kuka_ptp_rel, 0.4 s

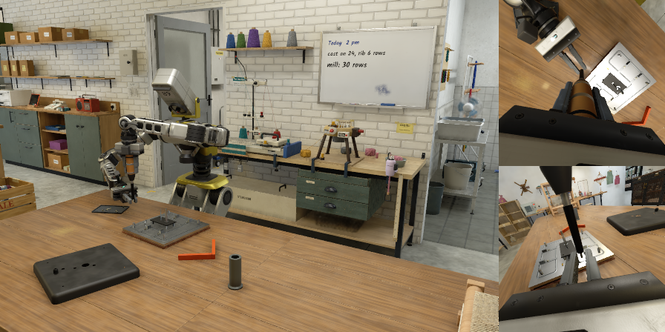R joints 48 38 -77 100 -32 9 -94, 456 43 100, 34 93 -14, 94 -34 0, 14. L joints 102 20 -88 86 101 -98 88, 458 50 240, 0 1 -100, -36 93 1, 35. Torso joints 352. Base. Camera 1592 1381 666, -82 -52 -24, -54 84 0

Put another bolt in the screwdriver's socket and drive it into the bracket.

L: PTP_REL {A1 0.99, A2 -0.37, A3 0.75, A4 -1.20, A5 0.74, A6 -1.29, A7 -0.54}
L: GRIP(0.0)
